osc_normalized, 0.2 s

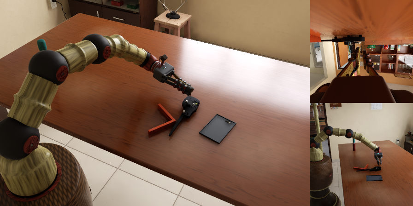R 770 112 66, 30 -93 -20, 95 31 -2, 8. Base. Camera 57 -720 901, 41 64 -65, 84 -54 0

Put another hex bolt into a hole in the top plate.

[0.000, 0.007, -0.025, -0.010, -0.010, 0.001, 0.91, 0.000, 0.000, 0.000]
